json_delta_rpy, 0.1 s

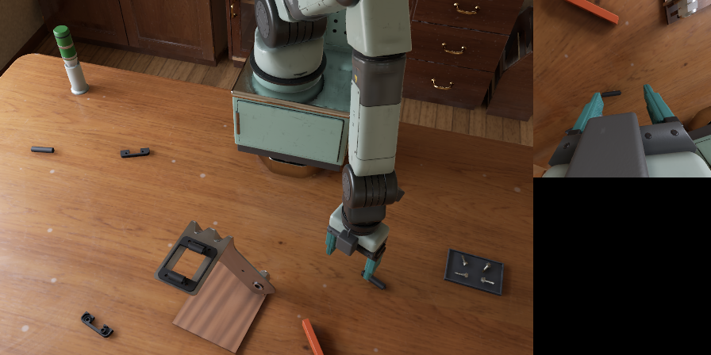R 346 185 106, 0 0 -100, -40 -91 0, 74. Camera 923 170 1002, -62 -16 -77, -26 96 1

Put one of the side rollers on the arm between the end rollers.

{"arm": {"position": {"x": -4.9, "y": 12.3, "z": -10.6}, "rotation": {"roll": 0.2, "pitch": 0.1, "yaw": -0.7}}}
